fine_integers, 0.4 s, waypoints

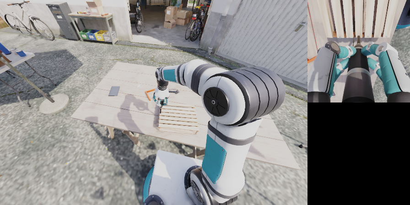R 492 256 984, -1 -2 -100, -68 73 -1, 29, tips 0 -23 145, 21 -7 145, 13 18 144, -13 18 144, -22 -7 145. Base. Head 13 51. Camera 16 205 1577, 61 14 -78, 22 -97 0
49209,25597,98362,11418,-29112,237,2860,0,-2254,14510,2096,-714,14496,1289,1784,14438,-1343,1786,14405,-2160,-681,14498,0,0,0,2244,8932

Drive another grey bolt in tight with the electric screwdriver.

48824,26036,98358,11395,-29046,223,1401,100,547,12610,-1413,785,11593,-718,-1415,11632,1058,-1103,11510,1632,221,11497,22,-8,1,2235,8931
